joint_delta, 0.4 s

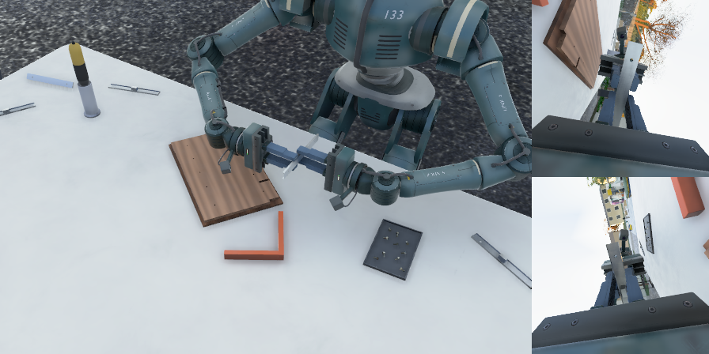R joints 51 41 -71 91 -19 45 -13, 459 -11 882, -1 100 3, 1 3 -100, 19. L joints 49 44 -71 99 -22 38 -11, 428 1 883, 1 -100 -1, 0 -1 100, 18. Torso joints 304. Base. Camera 1269 422 1692, -62 -38 -68, -53 85 1

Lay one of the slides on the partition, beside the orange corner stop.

R500500500500500501500494 L500500500500500500500517 B500500500
